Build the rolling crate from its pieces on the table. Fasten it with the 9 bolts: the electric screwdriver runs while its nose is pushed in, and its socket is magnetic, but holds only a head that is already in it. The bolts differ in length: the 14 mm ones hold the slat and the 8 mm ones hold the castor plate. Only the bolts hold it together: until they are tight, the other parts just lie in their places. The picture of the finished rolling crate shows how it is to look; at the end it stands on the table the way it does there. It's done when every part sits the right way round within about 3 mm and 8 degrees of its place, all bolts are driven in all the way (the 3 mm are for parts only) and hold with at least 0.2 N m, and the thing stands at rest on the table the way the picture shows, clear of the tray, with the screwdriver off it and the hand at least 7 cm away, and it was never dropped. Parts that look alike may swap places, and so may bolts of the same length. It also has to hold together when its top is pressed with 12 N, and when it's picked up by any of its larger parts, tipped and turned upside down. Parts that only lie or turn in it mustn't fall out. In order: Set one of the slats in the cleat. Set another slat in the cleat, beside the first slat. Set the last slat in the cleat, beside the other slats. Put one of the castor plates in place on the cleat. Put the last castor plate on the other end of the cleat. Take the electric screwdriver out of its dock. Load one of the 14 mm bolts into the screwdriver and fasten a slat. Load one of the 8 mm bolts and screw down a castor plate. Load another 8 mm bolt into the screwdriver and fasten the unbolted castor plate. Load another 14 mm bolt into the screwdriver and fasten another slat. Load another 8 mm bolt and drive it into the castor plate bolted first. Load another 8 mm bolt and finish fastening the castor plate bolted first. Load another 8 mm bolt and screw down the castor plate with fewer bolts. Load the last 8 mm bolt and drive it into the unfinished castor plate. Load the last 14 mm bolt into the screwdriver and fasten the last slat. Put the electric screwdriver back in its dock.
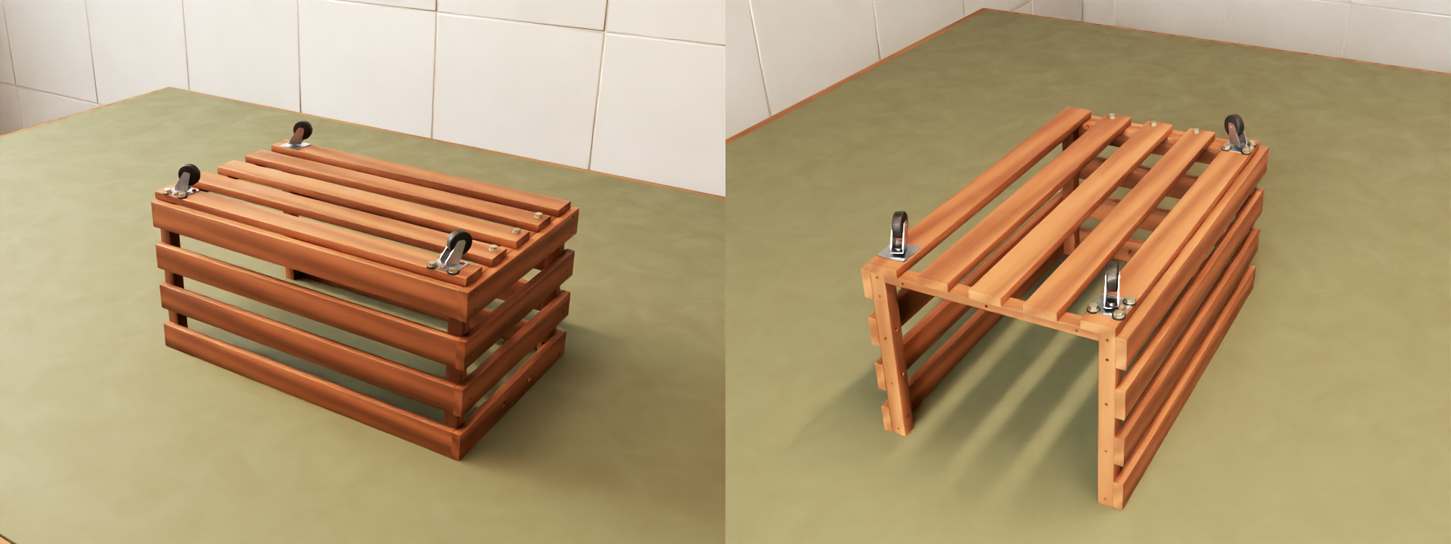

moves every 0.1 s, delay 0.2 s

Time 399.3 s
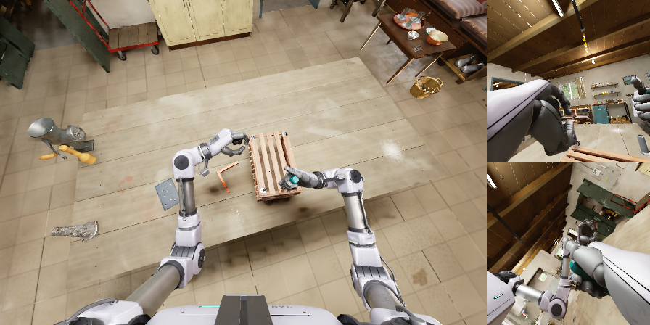C569 R532633274431480430430492571000t565596579i521535574m505532569r490531566l472543574e593643210 L502637319585551508462573443001t516465608i522441610m505456574r489460566l473462559e453650225 E500569

hold
hold
hold
Rr500502495
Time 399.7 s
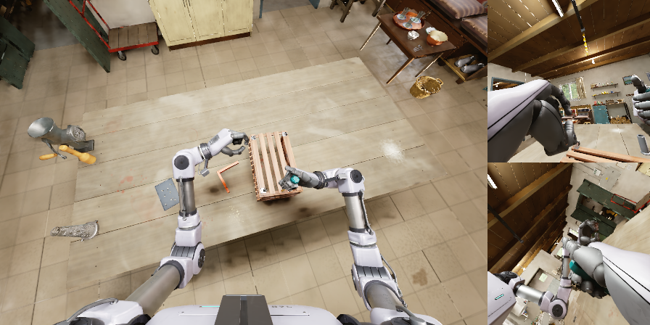C569 R532632274431480430430492571000t565597579i521535574m505532569r490531566l472543573e593643210 L502637319585551508462573443001t516465608i522441610m505456574r489460566l473462559e453650225 E500569

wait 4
R500499504498500500500
R501498509495500501500
R501498514492500501500
R501499517490500501500l500500497
